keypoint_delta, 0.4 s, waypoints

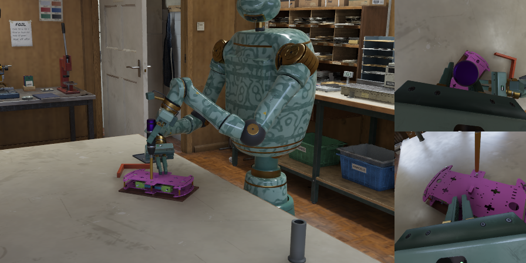R -127 563 1754, 20 55 -81, -97 0 -24, 9. L -164 412 1661, -53 85 -3, -7 0 100, 31. Base. Camera 626, 0 23 97, 100 -1 0

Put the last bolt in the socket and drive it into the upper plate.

R500502500505501502496501500 L500486500503499470499499532 B500500500
